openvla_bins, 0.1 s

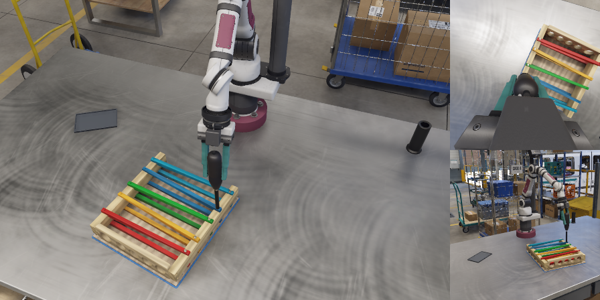R -24 57 1002, -4 87 49, -98 -14 17, 35. Camera 1741, -2 -68 -73

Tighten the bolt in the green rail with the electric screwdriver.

128 127 127 128 128 128 0
